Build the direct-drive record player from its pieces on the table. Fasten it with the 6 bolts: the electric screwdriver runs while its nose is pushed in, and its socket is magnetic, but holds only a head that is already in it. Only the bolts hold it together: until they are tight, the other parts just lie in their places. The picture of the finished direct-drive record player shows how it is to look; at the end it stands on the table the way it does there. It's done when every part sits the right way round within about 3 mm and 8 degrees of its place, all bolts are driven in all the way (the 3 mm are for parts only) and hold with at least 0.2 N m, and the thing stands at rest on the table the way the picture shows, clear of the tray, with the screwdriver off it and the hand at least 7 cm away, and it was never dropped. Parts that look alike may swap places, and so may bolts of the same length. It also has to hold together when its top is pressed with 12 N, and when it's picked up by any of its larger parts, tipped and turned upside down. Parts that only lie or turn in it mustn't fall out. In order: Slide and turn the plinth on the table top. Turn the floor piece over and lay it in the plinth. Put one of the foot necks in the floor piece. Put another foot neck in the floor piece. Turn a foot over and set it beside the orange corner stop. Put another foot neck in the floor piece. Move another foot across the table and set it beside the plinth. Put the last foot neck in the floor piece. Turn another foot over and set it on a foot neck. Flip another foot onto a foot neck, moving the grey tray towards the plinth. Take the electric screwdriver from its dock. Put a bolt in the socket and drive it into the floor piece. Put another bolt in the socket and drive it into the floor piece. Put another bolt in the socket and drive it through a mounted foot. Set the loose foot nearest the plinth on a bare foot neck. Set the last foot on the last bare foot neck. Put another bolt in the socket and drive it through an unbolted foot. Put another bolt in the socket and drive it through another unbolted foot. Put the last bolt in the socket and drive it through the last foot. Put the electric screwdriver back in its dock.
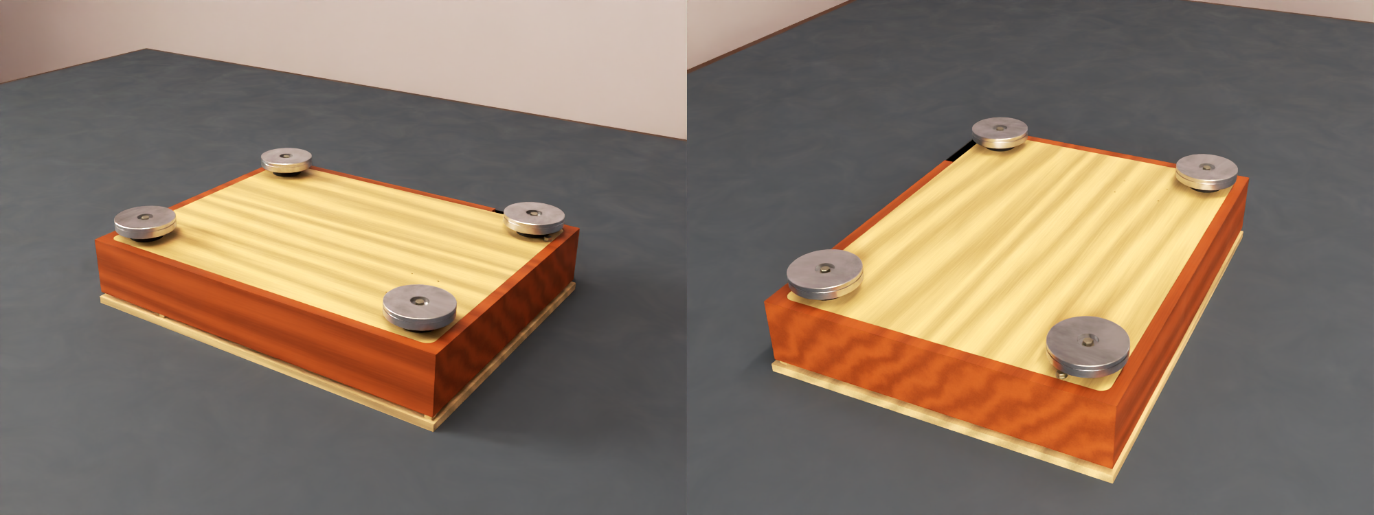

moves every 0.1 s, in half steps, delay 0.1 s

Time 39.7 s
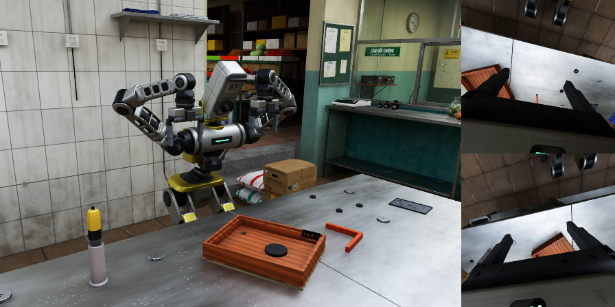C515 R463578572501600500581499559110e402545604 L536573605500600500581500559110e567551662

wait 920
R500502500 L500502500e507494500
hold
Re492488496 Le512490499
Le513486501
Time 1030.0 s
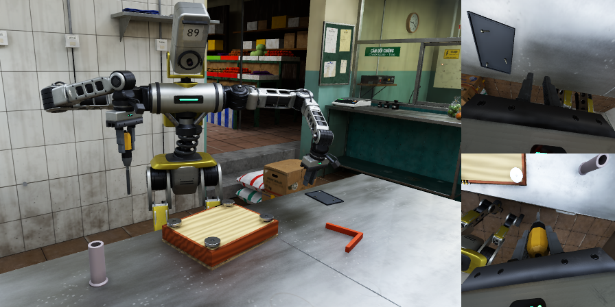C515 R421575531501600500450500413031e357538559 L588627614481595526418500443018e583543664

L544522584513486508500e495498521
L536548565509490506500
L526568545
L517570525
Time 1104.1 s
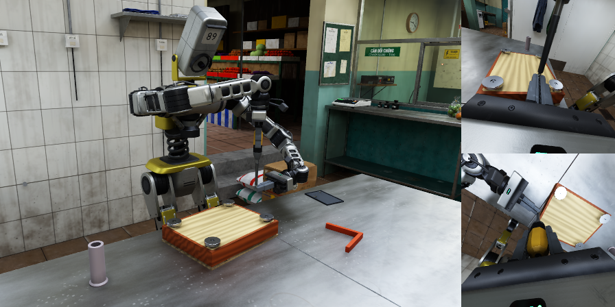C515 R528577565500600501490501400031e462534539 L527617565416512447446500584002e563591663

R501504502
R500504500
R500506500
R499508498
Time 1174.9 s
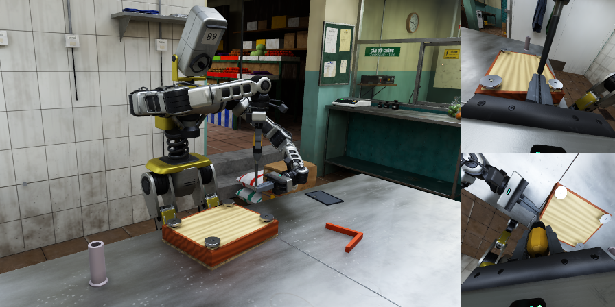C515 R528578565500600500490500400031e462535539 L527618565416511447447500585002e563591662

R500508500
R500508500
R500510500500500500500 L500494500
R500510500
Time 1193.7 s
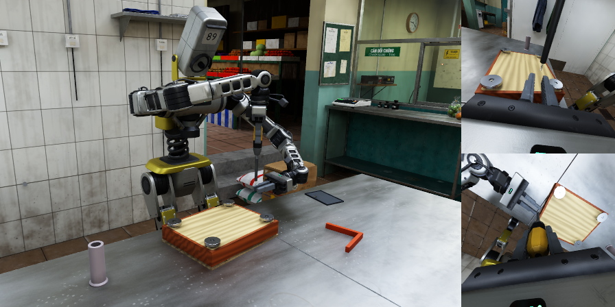C515 R528573565500600500490500400031e462532539 L527618565416512447447500585015e563591662

R466514506 L537494526
R446524510 L552498537507500488500
R434530513 L553508539521500467500
R428532515 L552516542531498453500
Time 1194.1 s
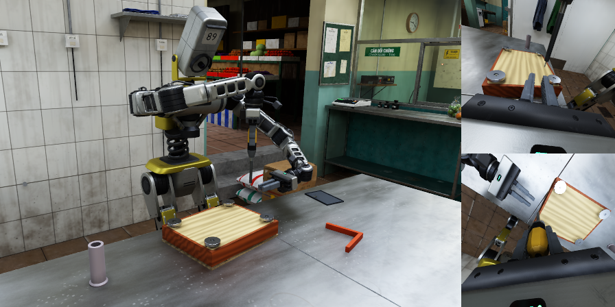C515 R519577567500600500490500400031e454535534 L535618571417520448447500584015e568585668

R424532515 L557520546535494448500
R430534514 L556522547536492447500
R446534510 L553520546536490447500
R466530506 L550520546537486448500
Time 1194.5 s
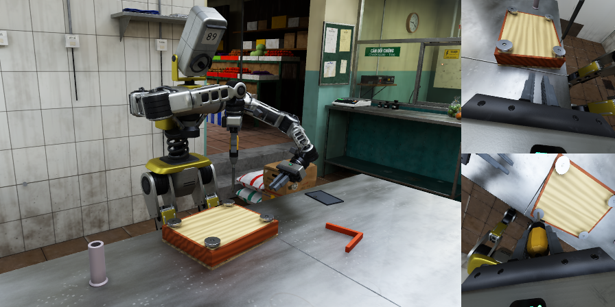C515 R504585570500600500490500400031e444540529 L547622581436562455443500582015e575571676

R481526503 L553520546540482452500e517444510
R491518501 L555518550542478455500
R497508499 L556518551541474458500
L557518553542470459504
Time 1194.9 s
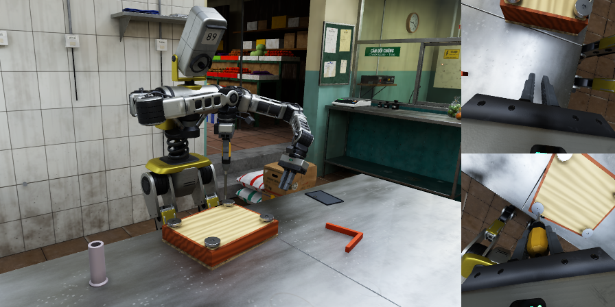C515 R500590570500600500490500400031e442542528 L559626591469591472431500573015e577561677

L559516555543464464500
L557516553542460469497
L555516552541456475500
L553514554538452481500
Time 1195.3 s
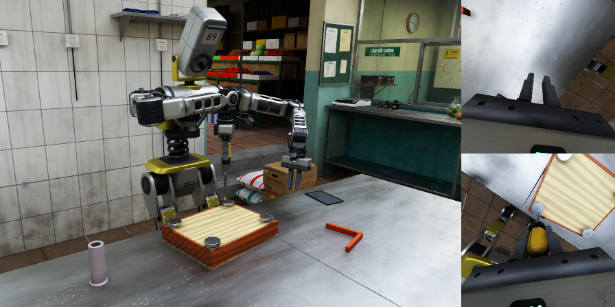C515 R500590570500600500490500400031e442542528 L572630603498600498414500551016e578559673

L550510556534448486500
L545510556532444490500
L543510553528442495500
L541510550524440500500
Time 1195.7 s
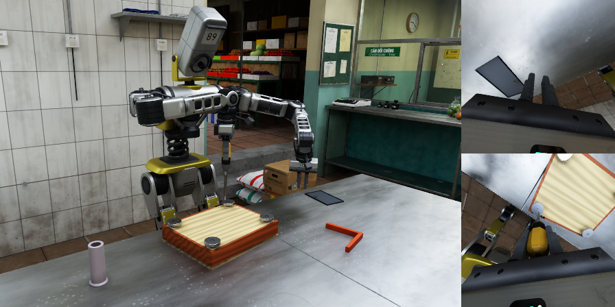C515 R500590570500600500490500400031e442542528 L582632615503597524401500512016e578560671

L536508546520438501505
L533510545516438502500
L537514545511438502500
L537518540508436504497
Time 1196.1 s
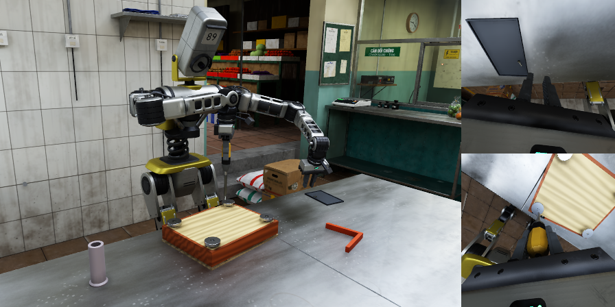C515 R500590570500600500490500400031e442542528 L591635625487593535406500465021e578561671

L530524533505436504500
L521532524503450501500
L516538516500472500500
L508532509499488498500
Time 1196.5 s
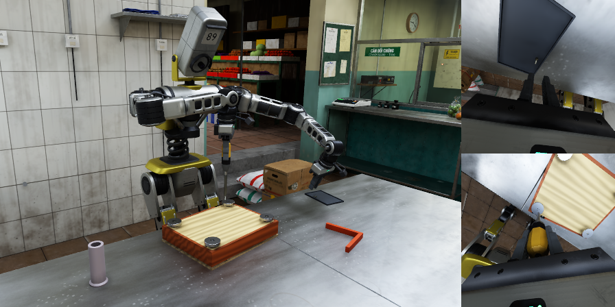C515 R500590570500600500490500400031e442542528 L597641632471591530428500430018e577564672

L503516505
hold
hold
hold
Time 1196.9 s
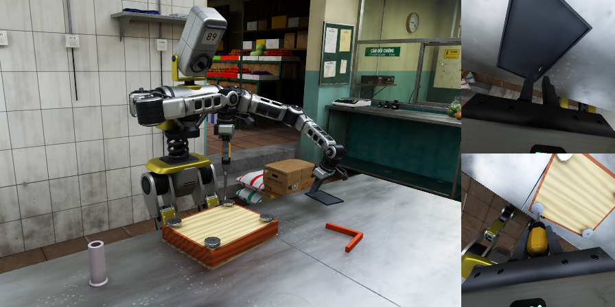C515 R500590570500600500490500400031e442542528 L597644633471591529430500428018e577565672

hold
hold
hold
hold
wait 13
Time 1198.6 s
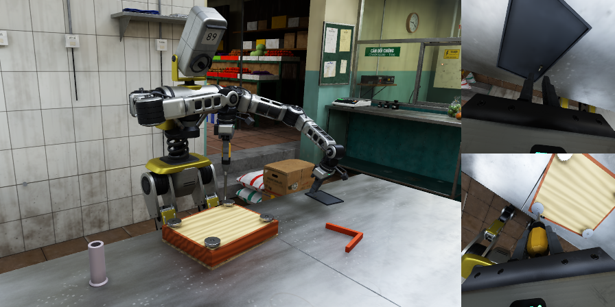C515 R500590570500600500490500400031e442542528 L597644633471591529430500428018e577565672

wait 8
R504500499
R509504499
R512506499
R512504499
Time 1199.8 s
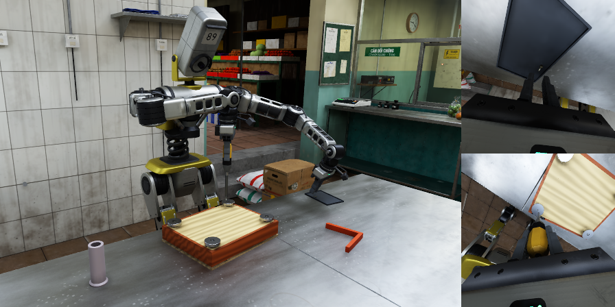C515 R502591570500600500490500400031e443543529 L597644633471591529430500428018e577565672

R506502498502502499500
hold
R500498500500500500500
hold
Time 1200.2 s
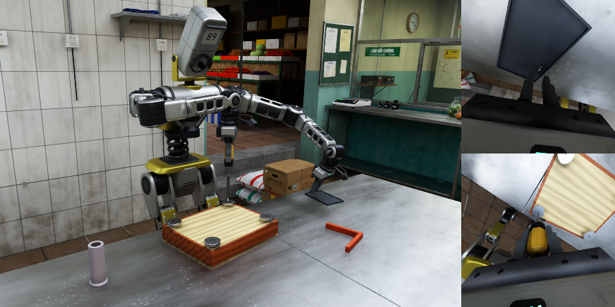C515 R502592570500600501490501401031e443543529 L597644633471591529430501428018e577565672

hold
hold
hold
hold
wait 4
